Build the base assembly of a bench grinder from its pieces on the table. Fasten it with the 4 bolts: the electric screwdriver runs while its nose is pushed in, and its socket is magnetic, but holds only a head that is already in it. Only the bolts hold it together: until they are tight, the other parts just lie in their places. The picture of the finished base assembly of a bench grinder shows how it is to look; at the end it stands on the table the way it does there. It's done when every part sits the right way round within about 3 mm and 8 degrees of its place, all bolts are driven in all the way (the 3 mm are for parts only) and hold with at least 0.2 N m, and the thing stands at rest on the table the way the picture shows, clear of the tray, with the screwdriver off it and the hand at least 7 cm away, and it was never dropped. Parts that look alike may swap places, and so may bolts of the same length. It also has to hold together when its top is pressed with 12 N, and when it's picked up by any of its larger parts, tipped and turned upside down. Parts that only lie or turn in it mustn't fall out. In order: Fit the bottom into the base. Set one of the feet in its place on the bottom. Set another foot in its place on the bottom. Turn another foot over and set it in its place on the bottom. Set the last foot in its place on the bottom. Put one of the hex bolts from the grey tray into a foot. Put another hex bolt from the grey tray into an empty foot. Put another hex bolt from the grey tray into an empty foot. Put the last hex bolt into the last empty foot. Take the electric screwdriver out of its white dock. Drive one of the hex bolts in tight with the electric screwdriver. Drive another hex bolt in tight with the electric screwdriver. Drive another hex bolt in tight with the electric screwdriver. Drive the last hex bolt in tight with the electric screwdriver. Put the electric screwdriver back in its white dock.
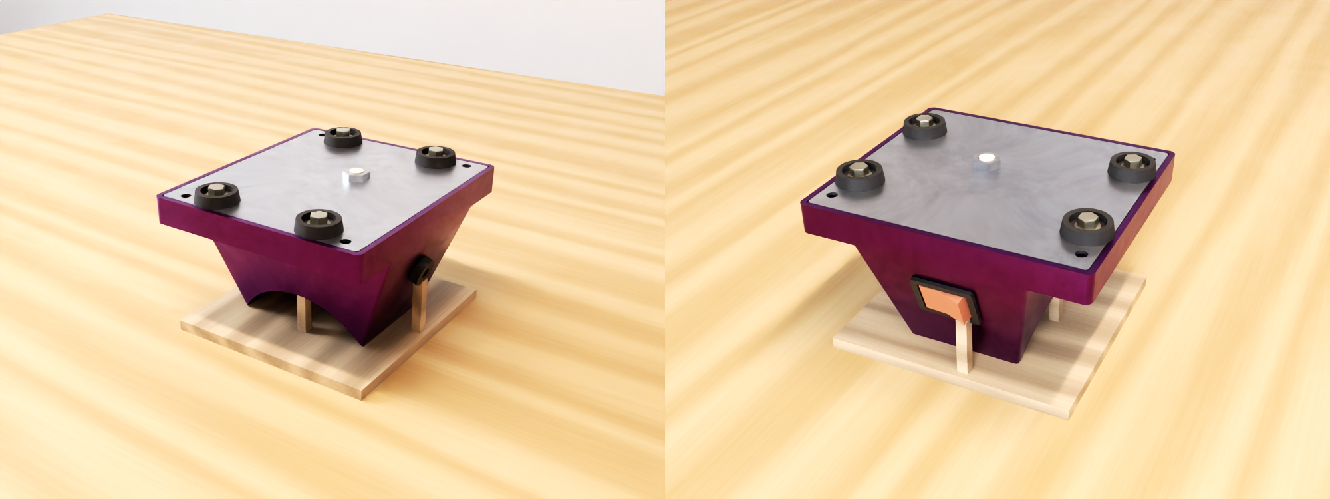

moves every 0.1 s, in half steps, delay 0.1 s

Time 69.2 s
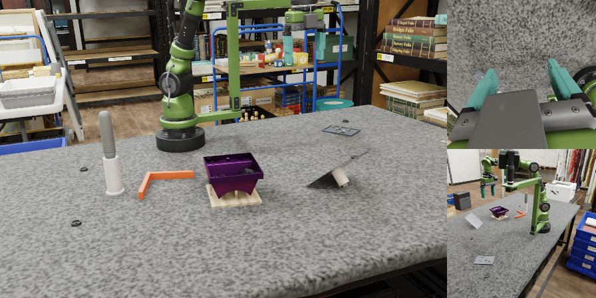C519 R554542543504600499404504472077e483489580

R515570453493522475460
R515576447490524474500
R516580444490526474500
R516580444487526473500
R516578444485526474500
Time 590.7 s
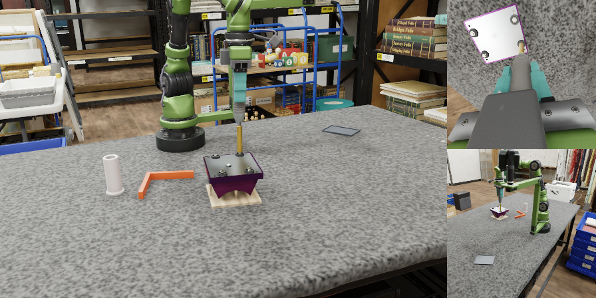C519 R506557507497600499493501600031e470487573

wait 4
R500508500
R498514501
R498516501
R498516501
R498516501
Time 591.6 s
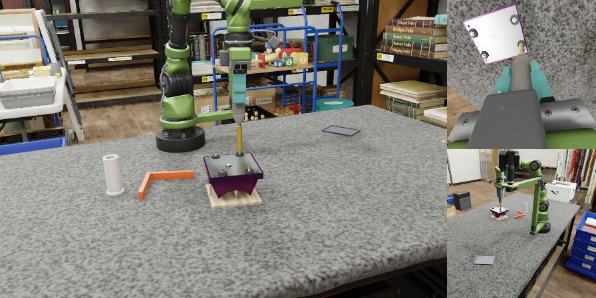C519 R506558507497600499493500600031e470487573

R498518501
R498520501
hold
R498520501
hold
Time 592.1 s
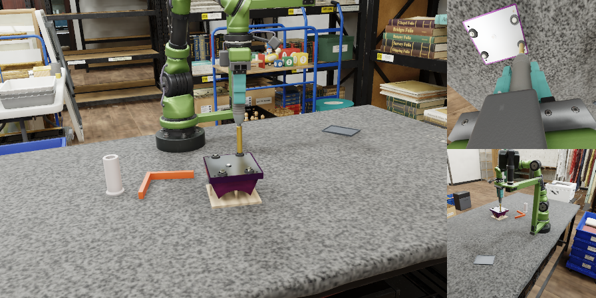C519 R506558507497600499493500600031e470487573

hold
R498520501
hold
hold
R498520501
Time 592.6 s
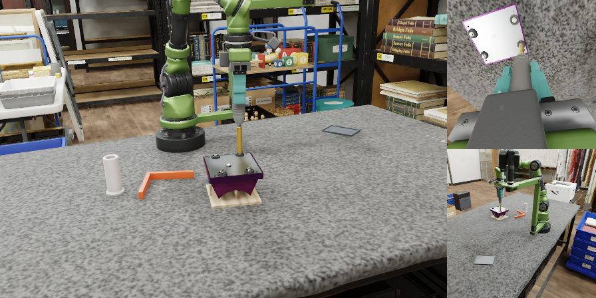C519 R506559507498600500493500600031e470487573

hold
R498520501
R498522501
hold
hold
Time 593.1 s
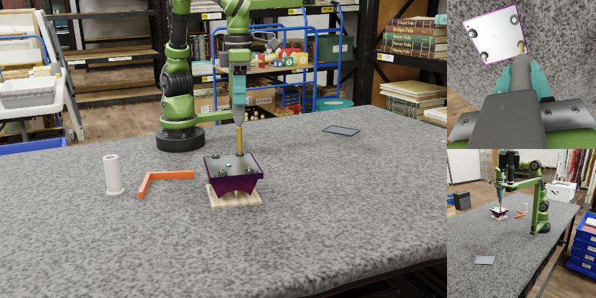C519 R506559507498600500493500600031e470487573

R498520501
hold
hold
R498520501
hold
